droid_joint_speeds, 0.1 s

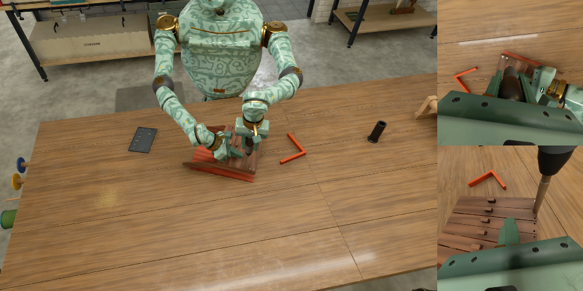R joints 86 -1 -80 44 -83 72 -90, 597 128 91, -13 76 -64, 98 17 1, 0. L joints 101 15 -65 54 126 -138 -94, 650 161 217, 0 0 -100, -4 -100 0, 34. Torso joints 228. Base. Camera 1370 120 1068, -64 -6 -77, -10 99 0

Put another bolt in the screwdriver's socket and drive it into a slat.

[0.00, 0.03, 0.00, 0.05, -0.01, -0.02, 0.03, 0.97, 0.07, -0.01, -0.02, -0.02, 0.09, -0.06, 0.05, 1.00, 0.001, 0.000, 0.000, 0.00]
